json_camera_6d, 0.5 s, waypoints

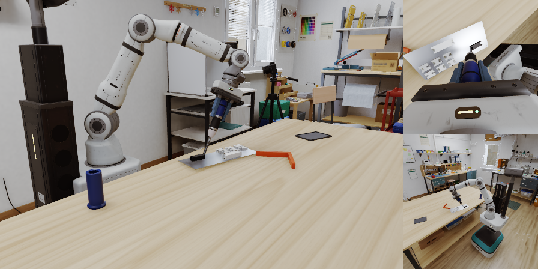R 61 -69 1164, -35 94 -2, -86 -33 -39, 33. Base. Camera 1147, 0 -97 -25
{"arm": {"position": [0.061, -0.069, 1.164], "rotation": [0.373, 0.114, -0.921, -0.860, -0.329, -0.389], "gripper": 0.033}, "base": [0.000, 0.000, 0.000]}

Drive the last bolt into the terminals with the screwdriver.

{"arm": {"position": [0.062, -0.085, 1.163], "rotation": [0.372, 0.117, -0.921, -0.860, -0.330, -0.389], "gripper": 0.000}, "base": [0.000, 0.000, 0.000]}
